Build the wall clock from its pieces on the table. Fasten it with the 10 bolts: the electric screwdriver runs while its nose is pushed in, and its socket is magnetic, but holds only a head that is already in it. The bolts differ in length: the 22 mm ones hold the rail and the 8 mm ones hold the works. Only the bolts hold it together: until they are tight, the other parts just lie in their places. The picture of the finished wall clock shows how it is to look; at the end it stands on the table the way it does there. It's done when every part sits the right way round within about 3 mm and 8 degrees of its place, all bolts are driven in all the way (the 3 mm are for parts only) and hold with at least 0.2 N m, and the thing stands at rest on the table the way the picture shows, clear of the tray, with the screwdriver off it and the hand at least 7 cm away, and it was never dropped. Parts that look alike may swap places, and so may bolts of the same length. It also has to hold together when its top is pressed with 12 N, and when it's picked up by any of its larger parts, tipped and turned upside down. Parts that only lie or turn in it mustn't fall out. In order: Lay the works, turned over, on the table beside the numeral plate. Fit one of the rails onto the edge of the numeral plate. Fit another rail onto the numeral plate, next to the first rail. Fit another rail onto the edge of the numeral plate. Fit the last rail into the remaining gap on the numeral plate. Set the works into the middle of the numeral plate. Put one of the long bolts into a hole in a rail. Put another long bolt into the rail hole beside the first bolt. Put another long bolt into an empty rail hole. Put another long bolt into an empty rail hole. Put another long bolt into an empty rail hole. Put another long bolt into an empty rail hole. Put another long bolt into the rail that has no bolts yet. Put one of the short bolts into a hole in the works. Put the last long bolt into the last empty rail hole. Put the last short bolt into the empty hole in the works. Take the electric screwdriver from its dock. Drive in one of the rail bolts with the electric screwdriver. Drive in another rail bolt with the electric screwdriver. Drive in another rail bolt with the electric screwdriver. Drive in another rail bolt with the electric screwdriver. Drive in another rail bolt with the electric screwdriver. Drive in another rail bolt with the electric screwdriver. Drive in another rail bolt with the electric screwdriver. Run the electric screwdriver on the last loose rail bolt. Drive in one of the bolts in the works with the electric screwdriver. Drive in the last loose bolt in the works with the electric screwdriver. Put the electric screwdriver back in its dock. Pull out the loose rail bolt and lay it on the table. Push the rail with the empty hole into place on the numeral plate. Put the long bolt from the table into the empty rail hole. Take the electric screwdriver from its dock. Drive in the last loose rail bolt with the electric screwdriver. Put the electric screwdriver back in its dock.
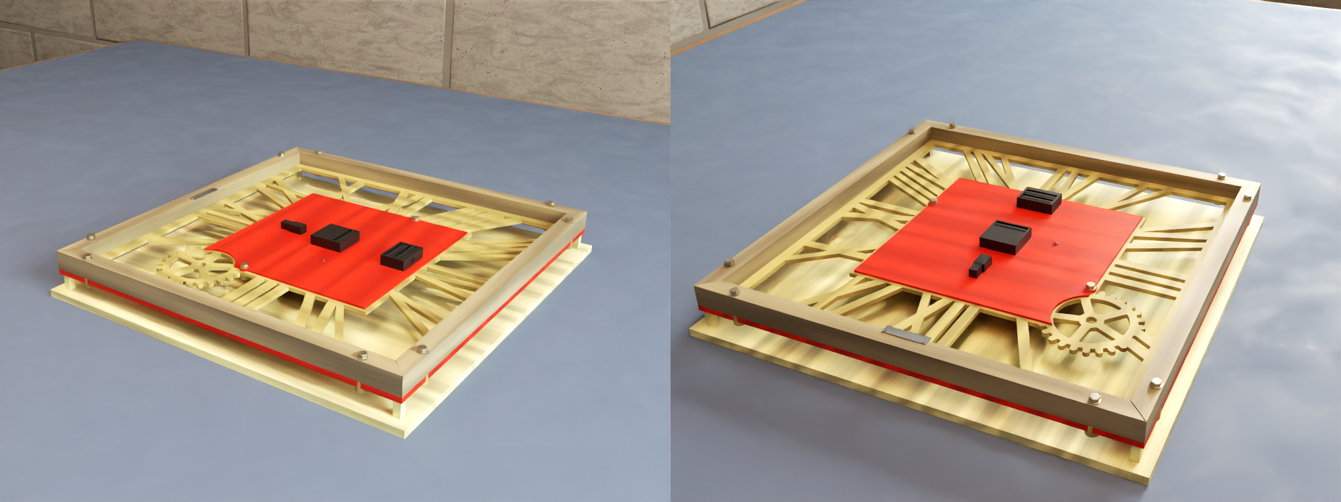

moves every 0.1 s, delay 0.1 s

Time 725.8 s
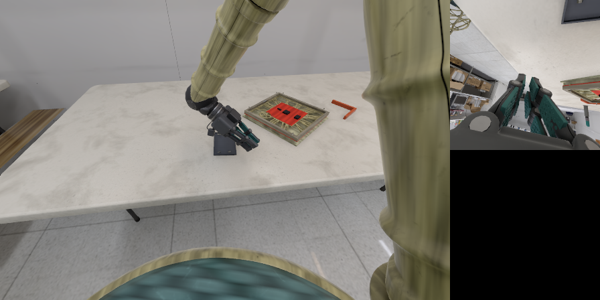C544 R523594358574561472540495592011e528472308 E506544

R513499497500503500500e510497500 B500500551
R516499497500503500500 B500500542
R518500496501504500500 B500500533
R519500495501504500500e514497499 B500500524
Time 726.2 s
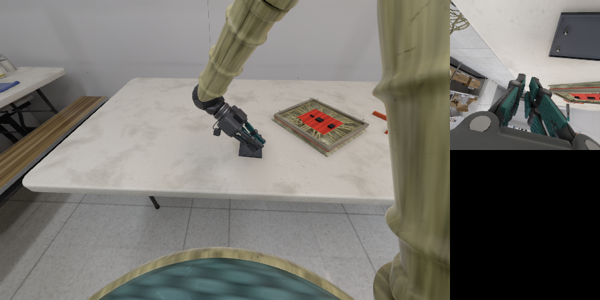C544 R529594356573561469543495590011e533471307 E506544

R520499495500504500500 B500500513
R522500495500505500500
R520500494500504500500e513497499
R514500495500503500500
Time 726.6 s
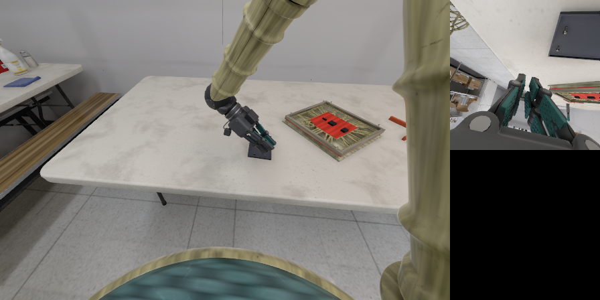C544 R538594354570561464549494587011e540469306 E506544

R508500498
R503499499
hold
hold
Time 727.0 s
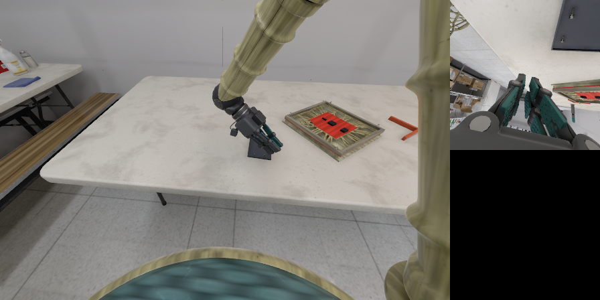C544 R541594353570561463551494586011e541469305 E506544

hold
hold
R500500500
hold
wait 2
